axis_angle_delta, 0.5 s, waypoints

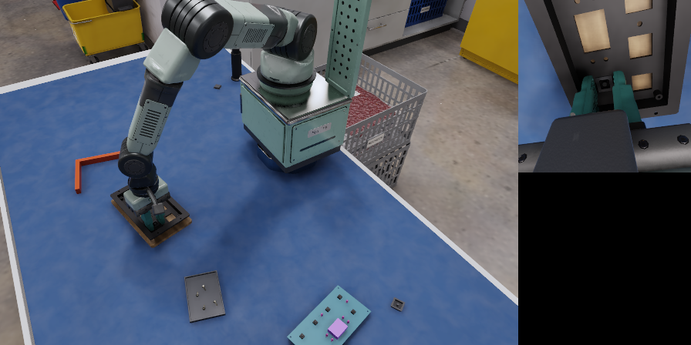R 464 74 787, 0 0 -100, -98 -21 0, 22. Camera 574 795 1602, -37 -62 -69, -86 51 0

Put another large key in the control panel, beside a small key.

position: -1.8 2.3 3.2; rotation: 0.00 -0.01 1.00 5.5
